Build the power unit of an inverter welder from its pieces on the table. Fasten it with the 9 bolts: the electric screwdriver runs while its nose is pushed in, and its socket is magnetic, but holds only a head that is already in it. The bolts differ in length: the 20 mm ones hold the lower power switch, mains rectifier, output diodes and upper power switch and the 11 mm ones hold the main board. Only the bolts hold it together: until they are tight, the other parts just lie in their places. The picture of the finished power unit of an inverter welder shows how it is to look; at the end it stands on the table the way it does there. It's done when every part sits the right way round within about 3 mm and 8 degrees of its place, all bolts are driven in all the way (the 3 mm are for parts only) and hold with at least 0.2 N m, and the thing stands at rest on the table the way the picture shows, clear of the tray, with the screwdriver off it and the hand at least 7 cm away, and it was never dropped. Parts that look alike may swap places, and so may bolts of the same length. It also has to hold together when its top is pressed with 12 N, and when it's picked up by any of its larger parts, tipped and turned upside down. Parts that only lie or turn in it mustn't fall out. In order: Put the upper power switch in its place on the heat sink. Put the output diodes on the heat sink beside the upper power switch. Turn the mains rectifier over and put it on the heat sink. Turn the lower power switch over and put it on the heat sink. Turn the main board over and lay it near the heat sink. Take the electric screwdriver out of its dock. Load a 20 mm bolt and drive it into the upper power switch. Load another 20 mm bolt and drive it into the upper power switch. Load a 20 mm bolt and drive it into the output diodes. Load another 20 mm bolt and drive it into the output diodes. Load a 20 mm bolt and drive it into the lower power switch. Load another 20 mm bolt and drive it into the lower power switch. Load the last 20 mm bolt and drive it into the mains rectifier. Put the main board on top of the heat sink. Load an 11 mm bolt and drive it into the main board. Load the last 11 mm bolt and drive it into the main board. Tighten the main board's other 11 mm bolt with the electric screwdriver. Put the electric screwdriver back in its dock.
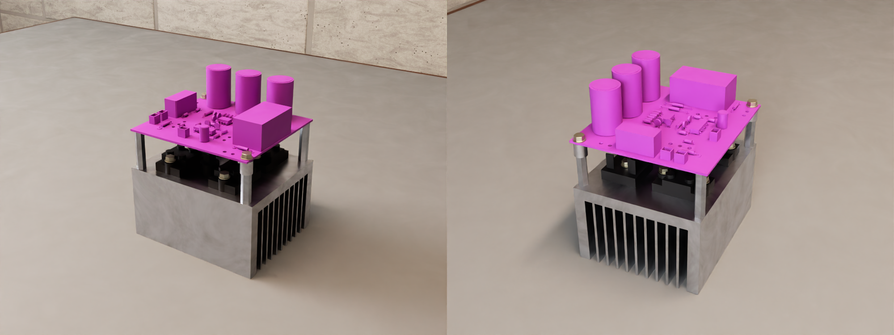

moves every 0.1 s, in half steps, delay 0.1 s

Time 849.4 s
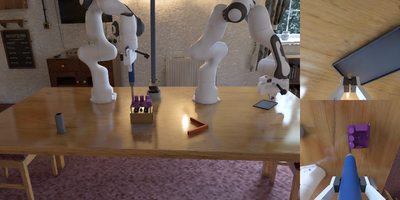C520 R470578588501600500488500401032e415485686 L687641621500600500402500482003e618502603

hold
hold
R500504500
R500502500
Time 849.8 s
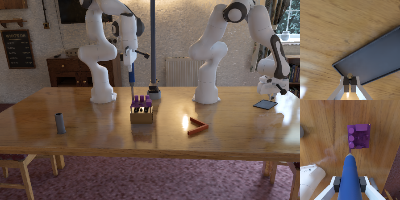C520 R470578588501600500488500401032e415485686 L687641621500600500402500482003e618502603

R500498500
R500498500
R500498500
hold
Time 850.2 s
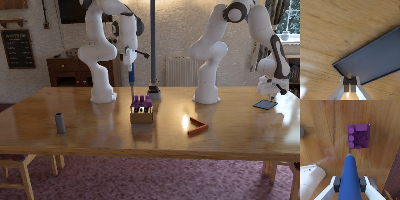C520 R470578588501600500488500401032e415485686 L687641621500600500402500482003e618502603

hold
R500498500
hold
hold
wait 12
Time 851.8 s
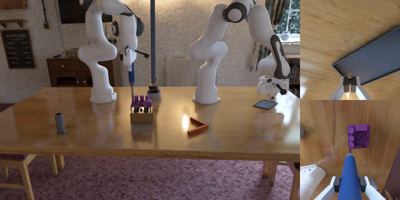C520 R470578588501600500488500401032e415485686 L687641621500600500402500482003e618502603

hold
hold
hold
hold
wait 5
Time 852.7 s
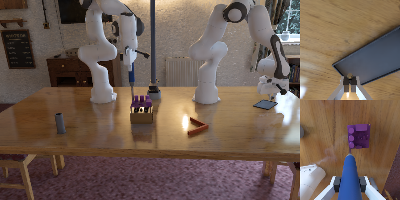C520 R470578588501600500488500401032e415485686 L687641621500600500402500482003e618502603

hold
hold
hold
hold
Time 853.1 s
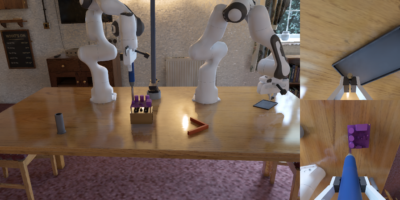C520 R470578588501600500488500401032e415485686 L687641621500600500402500482003e618502603

hold
hold
hold
hold
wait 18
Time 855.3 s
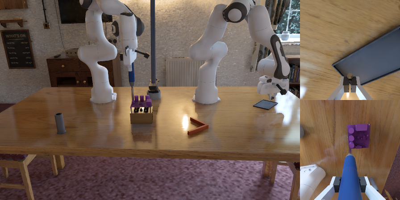C520 R470578588501600500488500401032e415485686 L687641621500600500402500482003e618502603

hold
hold
hold
hold
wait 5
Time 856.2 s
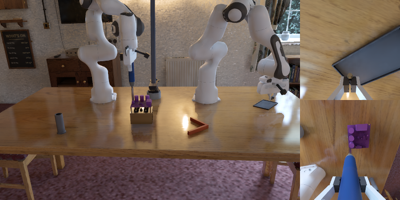C520 R470578588501600500488500401032e415485686 L687641621500600500402500482003e618502603

hold
L498498496500502500500
L488494485500506504500
L477490470503510506500
L463484447503518512500
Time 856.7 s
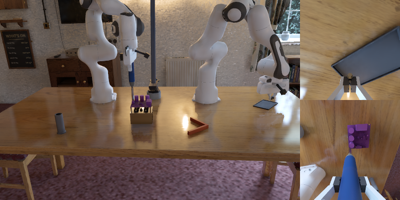C520 R470578588501600500488500401032e415485686 L686640618498600500401498485003e616501603

L451480429504524516500
L444478417504526518500
L439482414502528518500
L439484412500528520500
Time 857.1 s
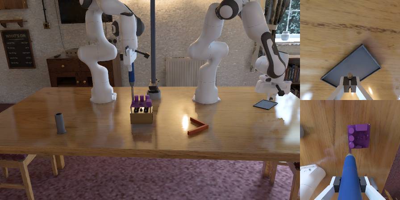C520 R470578588501600500488500401032e415485686 L675636603488599504401487502003e606497605

L439486412500528520500
L437486412500528520500
L437484412498528520500
L439484412496526520500
